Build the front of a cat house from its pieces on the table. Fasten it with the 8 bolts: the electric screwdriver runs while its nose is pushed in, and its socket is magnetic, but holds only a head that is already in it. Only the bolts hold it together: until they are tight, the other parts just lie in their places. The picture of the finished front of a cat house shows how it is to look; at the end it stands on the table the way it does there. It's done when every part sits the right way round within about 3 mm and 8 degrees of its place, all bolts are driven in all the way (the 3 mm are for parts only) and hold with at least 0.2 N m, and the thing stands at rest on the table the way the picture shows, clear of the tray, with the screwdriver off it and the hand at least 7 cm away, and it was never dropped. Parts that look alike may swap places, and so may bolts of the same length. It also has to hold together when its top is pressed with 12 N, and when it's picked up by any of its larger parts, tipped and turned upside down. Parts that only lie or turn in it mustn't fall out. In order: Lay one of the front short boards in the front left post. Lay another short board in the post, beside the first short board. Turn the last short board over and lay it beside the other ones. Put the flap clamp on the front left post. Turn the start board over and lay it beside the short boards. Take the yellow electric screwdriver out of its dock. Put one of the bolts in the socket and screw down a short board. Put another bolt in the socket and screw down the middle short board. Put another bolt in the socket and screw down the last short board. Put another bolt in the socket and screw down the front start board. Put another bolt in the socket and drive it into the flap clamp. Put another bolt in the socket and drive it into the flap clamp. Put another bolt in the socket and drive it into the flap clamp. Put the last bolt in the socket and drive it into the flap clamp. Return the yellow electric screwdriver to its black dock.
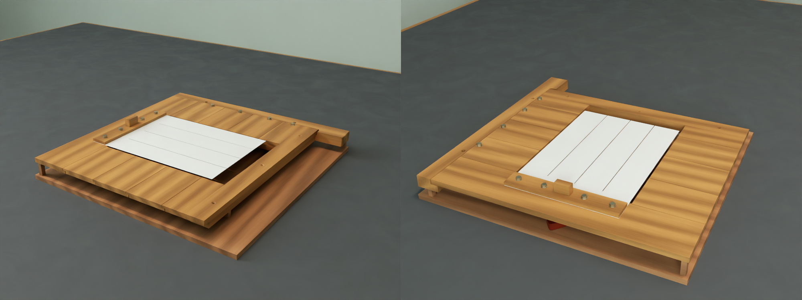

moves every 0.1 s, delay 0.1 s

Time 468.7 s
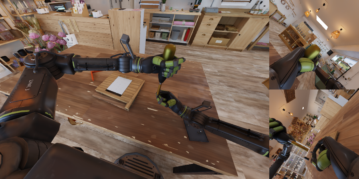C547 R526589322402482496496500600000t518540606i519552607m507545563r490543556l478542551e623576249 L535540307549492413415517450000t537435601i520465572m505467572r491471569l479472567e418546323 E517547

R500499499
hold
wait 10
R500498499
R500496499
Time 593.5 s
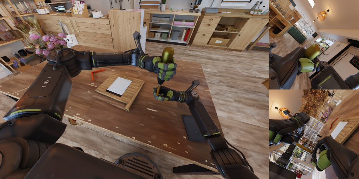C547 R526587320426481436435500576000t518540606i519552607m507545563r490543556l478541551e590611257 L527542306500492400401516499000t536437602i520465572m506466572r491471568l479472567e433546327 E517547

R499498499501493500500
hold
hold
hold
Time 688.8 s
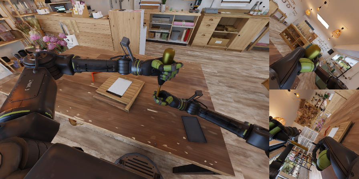C547 R525593320411481459458500591000t518541606i520551607m507545562r490543556l478542551e616579259 L535543307549493413414515451000t536437602i520465572m506466571r492471567l479472566e417546322 E517547

Ll500489481
R500498499
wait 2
Li501492483
Lm499489484
hold
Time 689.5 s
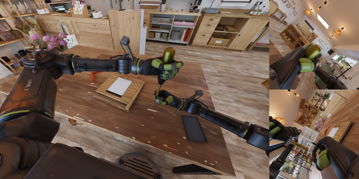C547 R525592320411481459458500591000t518541607i520551608m507545562r490543556l478542551e617579259 L535542307549493413414515451000t536437602i519465572m505466571r491471567l479472566e417546322 E517547

hold
Lm500489484l499489481
hold
hold
hold
hold
hold
hold
hold
hold
Li502492484r498486487
hold
Ll500489481
hold
hold
hold
Lm501489484r498485488
hold
hold
Lm500489484
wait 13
Lr499485488
hold
hold
hold
Lm499489484
hold
hold
Lm500489484
hold
Lr498486488
hold
hold
hold
hold
hold
hold
hold
Ll499489481
hold
hold
hold
hold
hold
Lr498486487
hold
Lm501489484l500489481
hold
hold
Lm500489484
Lr498485488
Li501492483
hold
hold
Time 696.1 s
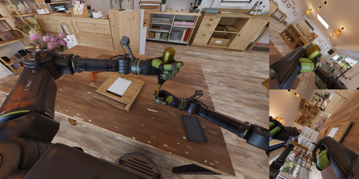C547 R525592320411481459458500591000t518541607i520551608m507545562r490543556l478542551e617579259 L535542307549493413414515451000t536437602i519465572m506466571r491471567l479472566e417546322 E517547

hold
hold
hold
hold
Lr499485488
hold
hold
hold
hold
Li502492484
hold
hold
hold
Lm499489484
Lr498486488
hold
hold
Lm500489484
hold
hold
hold
Li501492484
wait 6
Lm501489484
hold
hold
hold
hold
Li502492484m500489484
Lr498486487
hold
hold
hold
Ll499489481
Lr498485488
B493500500
B479499500
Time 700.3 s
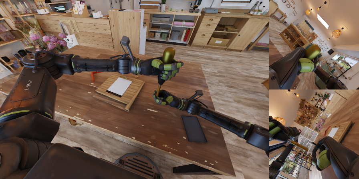C547 R525592320411481459458500591000t518541607i520551608m507545562r490543556l478542551e617579259 L535542307549493413414515451000t536437602i520465572m506466571r491471567l479472566e417546322 E517547

B465498500
B460498500
B467499500
Lm499489484l500489481 B482500500
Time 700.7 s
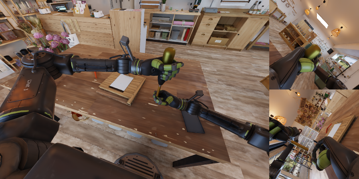C547 R524591320411481459458499591000t518541607i520551608m507545562r490543556l478542551e618579261 L535542306549494413414515451000t536437602i520465572m506466571r491471567l479472566e417546325 E517547

hold
R502503509499499500500 L502503511
R501501504
hold
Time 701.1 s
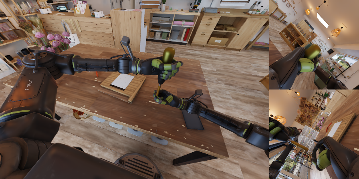C548 R525592321411481458458500591000t518541607i520551608m507545562r490543556l478542551e616579258 L535543307549493413414514450000t536437602i520465572m505466572r491471567l479472566e417546321 E517547

Lm500489484
Lr499485488
hold
hold
